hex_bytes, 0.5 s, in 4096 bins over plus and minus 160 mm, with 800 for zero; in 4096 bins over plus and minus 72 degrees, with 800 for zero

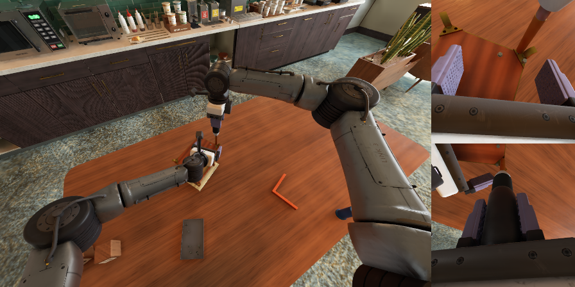R 8 404 405, -1 100 0, 28 0 96, 34. L -31 552 378, 29 45 84, 95 1 -33, 94. Base. Head -27 54. Camera 764, 0 81 59, 100 0 0

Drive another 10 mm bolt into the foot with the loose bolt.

7FF80284D800800800FFF800800800800800800000800800800800800
